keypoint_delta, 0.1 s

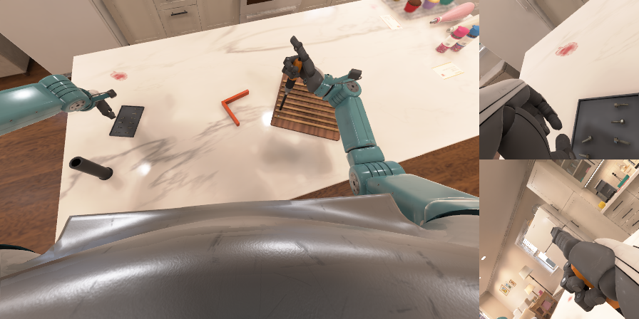R 114 329 408, -93 -16 -34, -33 -10 94, 0, tips 67 94 79, 22 40 69, 5 34 57. L -493 507 397, 0 100 0, 61 0 -79, 2, tips 18 -34 106, 18 -59 108, 6 -43 74. Base. Head -4 68. Camera 550, 0 93 38, 100 0 0

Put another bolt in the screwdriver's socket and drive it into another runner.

R499501500500502500500502500t497502500i501503495m500505498 L500500500503500496497500503t500500500i500500500m500500500 B500500500
